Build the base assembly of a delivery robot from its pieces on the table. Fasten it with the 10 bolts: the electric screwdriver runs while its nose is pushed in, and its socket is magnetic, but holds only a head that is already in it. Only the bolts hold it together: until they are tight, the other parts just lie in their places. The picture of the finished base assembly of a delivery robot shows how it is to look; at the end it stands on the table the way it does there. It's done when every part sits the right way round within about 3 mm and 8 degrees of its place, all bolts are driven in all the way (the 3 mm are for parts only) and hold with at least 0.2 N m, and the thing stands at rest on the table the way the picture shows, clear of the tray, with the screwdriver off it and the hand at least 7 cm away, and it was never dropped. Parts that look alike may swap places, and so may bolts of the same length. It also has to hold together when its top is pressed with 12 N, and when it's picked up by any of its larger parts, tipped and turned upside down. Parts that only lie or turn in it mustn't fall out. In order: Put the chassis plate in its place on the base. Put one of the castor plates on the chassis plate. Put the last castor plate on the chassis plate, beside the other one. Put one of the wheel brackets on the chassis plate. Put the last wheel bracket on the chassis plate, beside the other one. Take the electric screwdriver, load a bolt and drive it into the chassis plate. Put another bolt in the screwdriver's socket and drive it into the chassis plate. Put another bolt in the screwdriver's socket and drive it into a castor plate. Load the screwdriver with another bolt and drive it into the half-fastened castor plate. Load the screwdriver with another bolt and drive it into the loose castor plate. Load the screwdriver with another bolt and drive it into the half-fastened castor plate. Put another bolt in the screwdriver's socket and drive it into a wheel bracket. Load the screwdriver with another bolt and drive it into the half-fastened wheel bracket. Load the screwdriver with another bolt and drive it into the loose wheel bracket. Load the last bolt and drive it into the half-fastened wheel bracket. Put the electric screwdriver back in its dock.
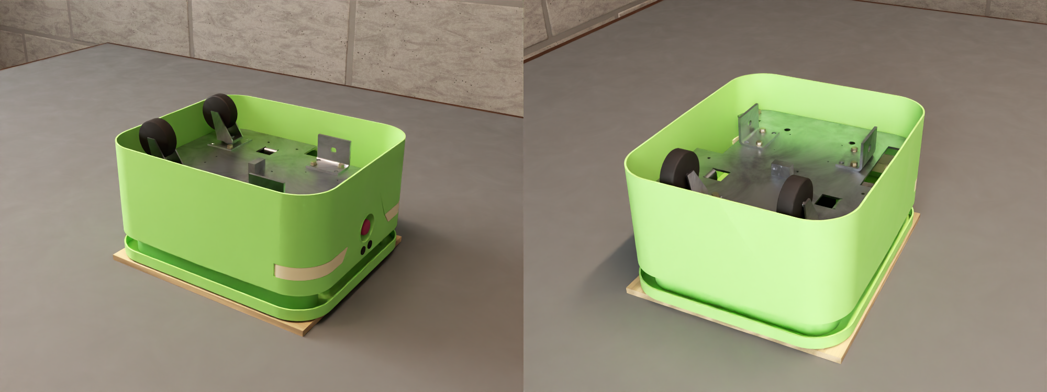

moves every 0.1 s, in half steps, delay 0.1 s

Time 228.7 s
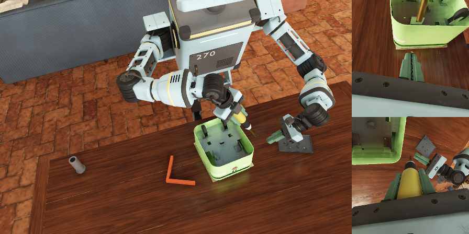C550 R540707403548588502563464569036e439668422 L569750405426567495493500600002e629720482

R525520500499502498500
R511514501
hold
hold
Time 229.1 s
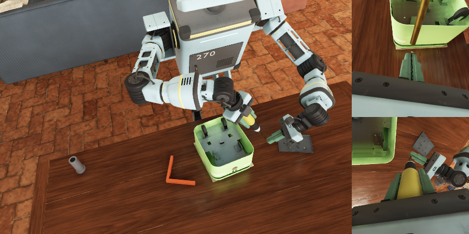C550 R547711403549587502563463568036e445670421 L568750405426567495493500600002e629720482

hold
R500498500
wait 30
L499494496
L497488490
L494484494
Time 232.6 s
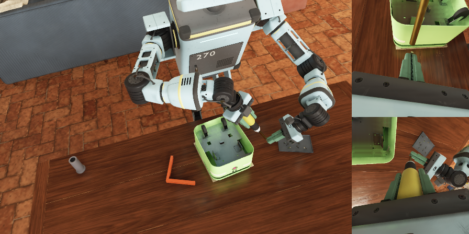C550 R547711403549587502563463568036e445670421 L568750405426567495493500600002e629720481

L493484498
L494486500
L496490499
L496492499
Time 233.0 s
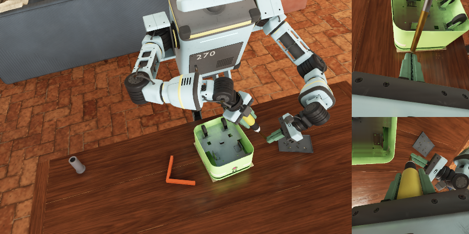C550 R547711403549587502563463568036e445670421 L567747404426567495493500600002e628719480

L496494501
L495496504
L495498504
R502500499499500498500 L497498499
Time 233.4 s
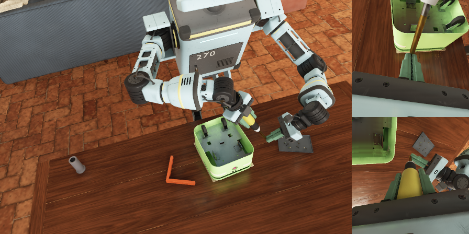C550 R547711403549587502563463568036e445670421 L566746404426568495493500600002e628719480

R502500499 L500496494
L501496497
L502496506
L497498505
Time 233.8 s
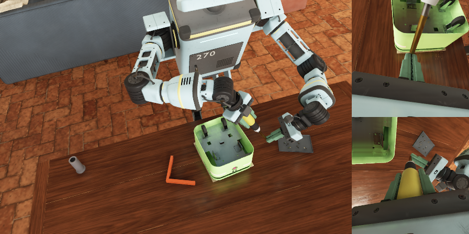C550 R547711402549587501563463568036e445670421 L566745403426568495494500600002e628718479

L492500501
L493498498
L497492499
L496488499
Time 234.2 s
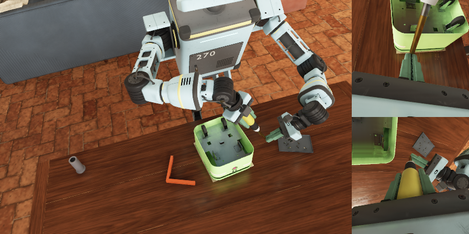C550 R546711402549587502563463568036e445670421 L566746404427568495493500600002e628719480

L494488500
L493490498
L493490498
hold
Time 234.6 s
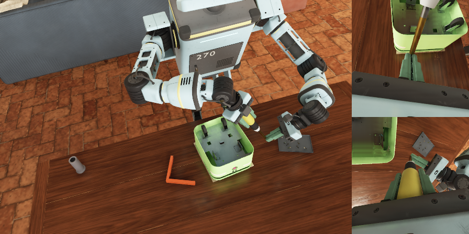C550 R546711402549587502563463568036e445670421 L566744404427568495493500600001e628718479

hold
L498498501
L502504499
L502502499501500502500
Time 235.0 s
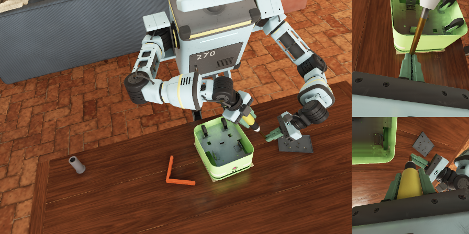C550 R546711402549587502563463568036e445670421 L566744404427568495493500600002e628718479

L500500500
hold
hold
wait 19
L498500501500500500515
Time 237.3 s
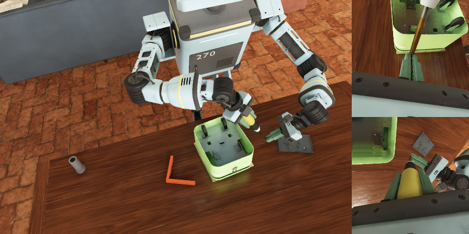C550 R547711402549587502563463568036e445670421 L566745404426568495493500600002e628718479

L498500501500500500512
hold
hold
R496490499 L509496501
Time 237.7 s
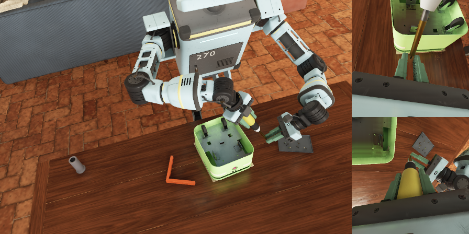C550 R547711403549587502563463568036e445670421 L566745403427568495494500600014e628718479

R487474498 L521486501
R483460493499500511500 L530480503491508499500
R488458483499500534500 L534486508475524494500
R499462477500498551500 L533496510465538488500
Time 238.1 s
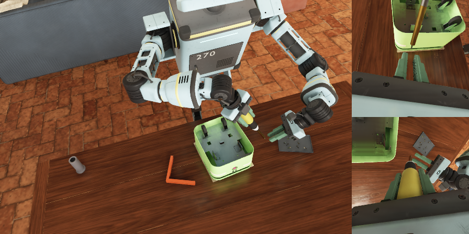C550 R544707402546589502564465568036e445667421 L570742404427568495496502600014e630717480

R506468473498500558500e620432507 L530506509460544488500
R511480469498500551500 L524510509458546488500e514488504
R517500467497500537500 L520510510460546486500
R516520472498500520500 L519504506460548486500
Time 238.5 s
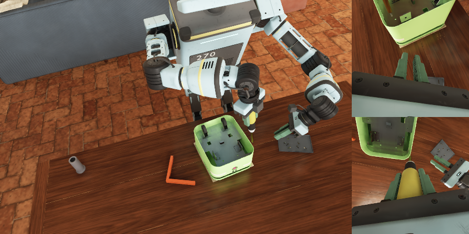C550 R545701396509600501572493569036e468655423 L576744406432573497528530591014e633715481

R508550485499500509500 L516516510462548487500
R502550493499500503500 L516510505463548489500
R500540500 L517508507462550487500
R501526502 L517508507464552487500
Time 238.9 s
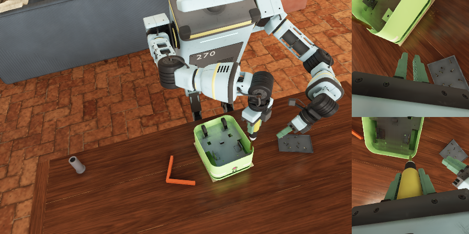C550 R547709392500600500572500569036e477658424 L580745408439579498561549563014e635714482

L517508507467552488500
R500500500 L515510506467552490500
L515510506467552490500
R500498500 L515508506468554487500
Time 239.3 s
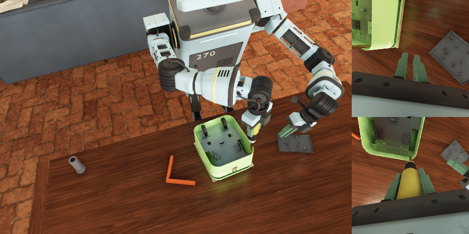C550 R547712392500600500572500569036e477660423 L584747409446584499583553520014e636713482

L515506506470554487500
L515506506471554488500
L515508508473556490500
L515508506473556490500
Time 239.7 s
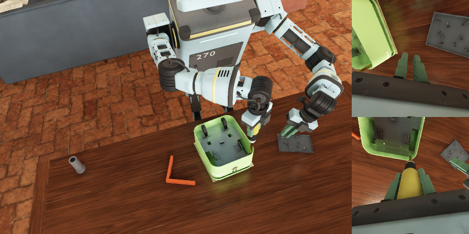C550 R547712392500600500572500569036e477660423 L587749410454589499586544473014e637711483

L515506506473556490500e509488501
L515506506475558489500
L515508506477558488500
L515510506477558488500
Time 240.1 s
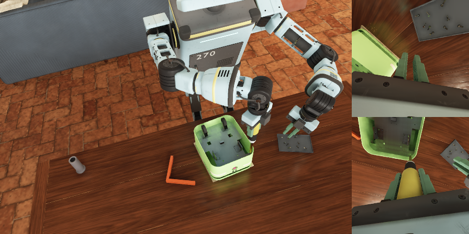C550 R547712392500600500572500569036e477660423 L590750412462592500567528431014e638709483

L515506506480558490500
L515506508482558489500
L515506508482560489500
L515506506482560489500
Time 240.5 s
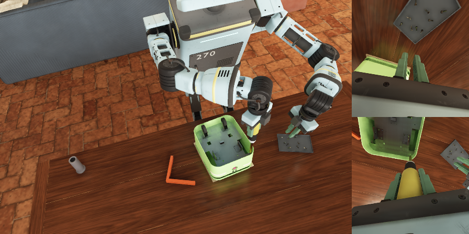C550 R547713392500600500572500569036e477660423 L593752413470595500532510406014e639708484

L515508506484560490500
L515508508486560490500
L517506507486560490500
L516508505486562490500e509486503
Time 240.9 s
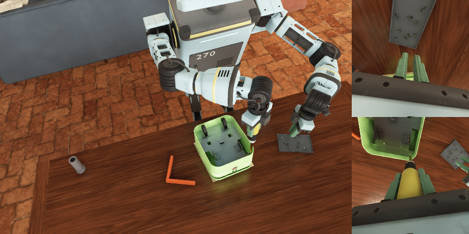C550 R547713392500600500572500569036e477660423 L596754415478598501486497401014e641707484

L516508505488562489500
L517506507490562489500
L517508507492562490500
L519508506492560490500
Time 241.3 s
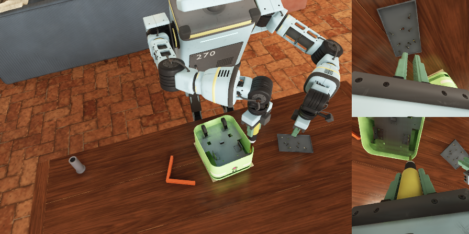C550 R547712392500600500572500569036e477660423 L600755416486599500442492419014e642705485

L520510508492562490500
L520510508495562491500
L520512510497562490500
L522520510497556490500
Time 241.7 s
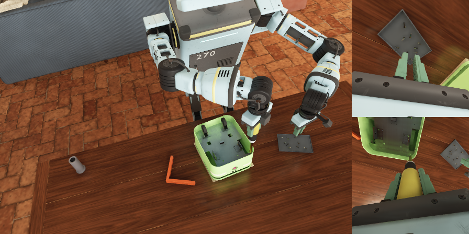C550 R547712392500600500572500569036e477660423 L604758418494600500411495455014e644703486

L522530510498546492500
L518536509499530496500
L510536505499514498500
L505528503
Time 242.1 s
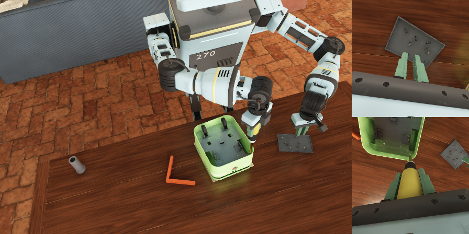C550 R547712392500600500572500569036e477660423 L609764420499600500401499488014e645704488

hold
L500502500
hold
hold
hold
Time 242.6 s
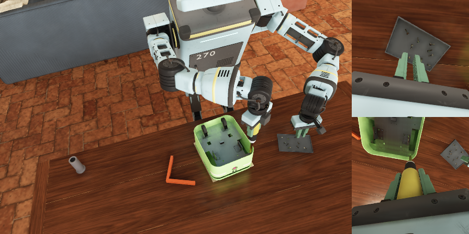C550 R547712392500600500572500569036e477660423 L609767420500600499401500489014e645705489

hold
hold
hold
hold
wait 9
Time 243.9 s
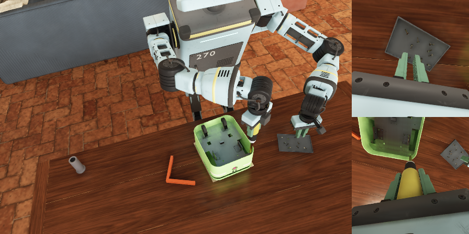C550 R547712392500600500572500569036e477660423 L609767420500600499401500489014e645705489

hold
hold
hold
hold
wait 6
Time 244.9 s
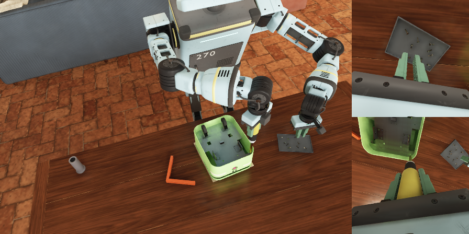C550 R547712392500600500572500569036e477660423 L609767420500600499401500489014e645705489

hold
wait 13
L500502500500500500496
R500506500 L500516500502500499500
R500516500 L498532501
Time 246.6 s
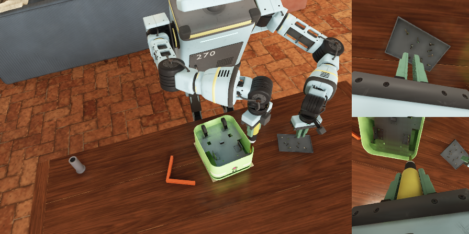C550 R547713392500600500572500569036e477660423 L609768420500600499401500489009e645705489

R500520500 L497538499500502500500
R501518502 L499538498500502500500
R501514502 L500532500
R500510500 L500524500
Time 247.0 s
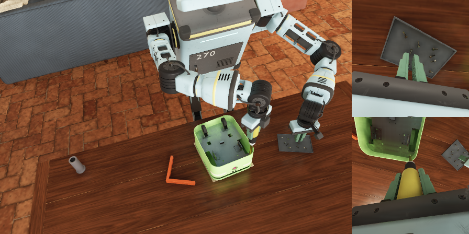C550 R547717392500600500572500569036e477662423 L609776420500600501400500490009e643708488

R500506500 L500514500
R501506502 L500508500
R501504502 L500504500
hold
